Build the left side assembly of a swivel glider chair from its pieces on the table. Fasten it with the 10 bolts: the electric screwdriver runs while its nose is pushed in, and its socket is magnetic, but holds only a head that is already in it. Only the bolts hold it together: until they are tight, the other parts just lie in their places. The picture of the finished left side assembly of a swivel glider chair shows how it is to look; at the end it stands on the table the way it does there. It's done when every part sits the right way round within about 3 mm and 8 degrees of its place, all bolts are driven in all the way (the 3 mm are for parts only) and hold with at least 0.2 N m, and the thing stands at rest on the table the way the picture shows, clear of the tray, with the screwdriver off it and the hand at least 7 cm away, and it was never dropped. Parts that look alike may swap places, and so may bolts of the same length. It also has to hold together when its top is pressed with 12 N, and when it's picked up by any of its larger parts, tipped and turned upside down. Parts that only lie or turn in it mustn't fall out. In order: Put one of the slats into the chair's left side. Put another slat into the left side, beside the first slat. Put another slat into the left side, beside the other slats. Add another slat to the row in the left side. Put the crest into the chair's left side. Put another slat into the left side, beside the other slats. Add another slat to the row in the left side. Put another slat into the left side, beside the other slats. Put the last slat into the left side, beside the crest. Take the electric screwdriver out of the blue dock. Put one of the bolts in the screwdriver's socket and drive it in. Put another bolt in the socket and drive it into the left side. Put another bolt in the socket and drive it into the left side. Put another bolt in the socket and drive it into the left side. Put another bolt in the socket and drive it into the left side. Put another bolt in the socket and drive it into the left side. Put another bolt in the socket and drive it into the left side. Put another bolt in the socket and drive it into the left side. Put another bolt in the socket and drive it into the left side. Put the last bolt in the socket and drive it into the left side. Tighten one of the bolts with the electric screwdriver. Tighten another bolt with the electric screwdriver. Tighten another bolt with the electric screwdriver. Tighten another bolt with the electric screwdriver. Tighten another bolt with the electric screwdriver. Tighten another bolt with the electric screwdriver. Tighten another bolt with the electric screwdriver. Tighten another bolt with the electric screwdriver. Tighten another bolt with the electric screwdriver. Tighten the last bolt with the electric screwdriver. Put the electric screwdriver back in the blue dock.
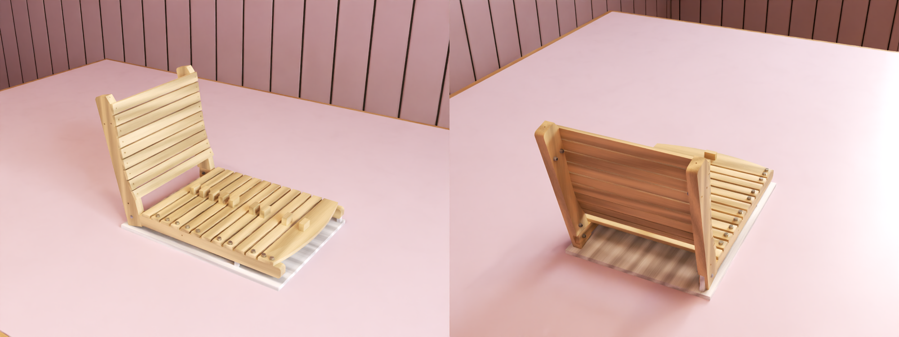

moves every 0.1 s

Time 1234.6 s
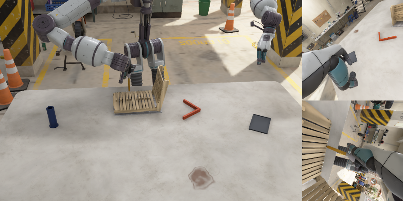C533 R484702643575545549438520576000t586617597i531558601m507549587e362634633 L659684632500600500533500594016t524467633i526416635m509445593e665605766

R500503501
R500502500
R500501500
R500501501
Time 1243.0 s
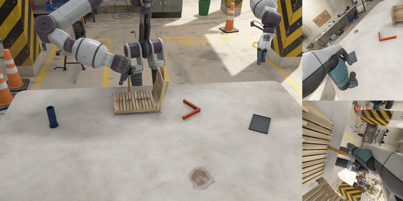C533 R483705643574546549438520575000t586617598i531557600m507549586e363635633 L659684632500600500533500594016t524467633i526416635m509445593e665605766

hold
hold
hold
hold
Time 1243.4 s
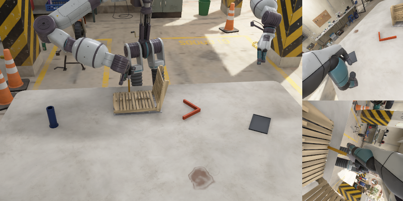C533 R483705643574546549438520575000t586617598i531557600m507549586e363635633 L659684632500600500533500594016t524467633i526416635m509445593e665605766

hold
hold
hold
hold
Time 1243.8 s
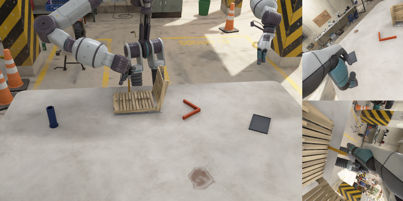C533 R483705643574546549438520575000t586617598i531557600m507549586e363635633 L659684632500600500533500594016t524467633i526416635m509445593e665605766

hold
hold
hold
hold
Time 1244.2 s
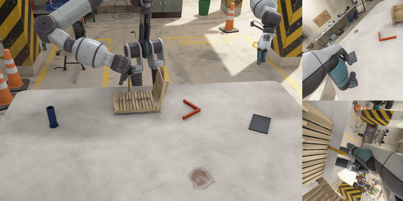C533 R483705643574546549438520575000t586617598i531557600m507549586e363635633 L659684632500600500533500594016t524467633i526416635m509445593e665605766

R500501500
R500500500
R502500500500501502500
R507503501500501507500
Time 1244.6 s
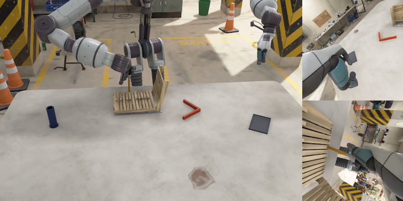C533 R484705643573548548438519576000t586616598i531557600m507549586e363635633 L658684632500600500533500594016t524467633i526416635m509445593e665605766

R512506502499500512500
R516508502499500515500e522520486
R517510502499500516500
R516510502498500516500
